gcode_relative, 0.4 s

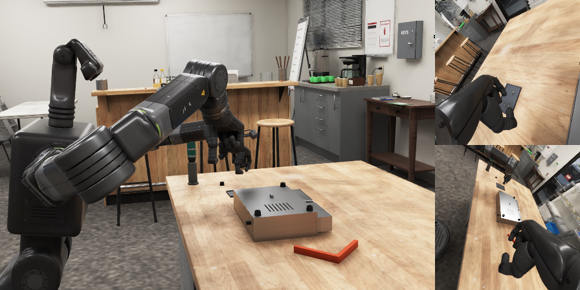R 419 -230 1064, 0 0 -100, 49 87 -1, 17, tips 17 24 106, 17 69 107, 6 43 74, -10 40 66, -21 39 59. L 627 440 860, 0 -1 -100, -63 -78 1, 17, tips 17 -24 106, 17 -69 107, 6 -44 74, -10 -41 66, -22 -40 59. Base. Camera 242 -1257 1303, 17 97 -19, 98 -18 -4

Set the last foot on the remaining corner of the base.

T1 G91 G1 X-0.1 Y0.3 Z0.1 A0.0 B0.0 C0.0 S17.9
T2 G91 G1 X-23.5 Y78.6 Z-10.6 A0.2 B0.0 C13.8 S17.2
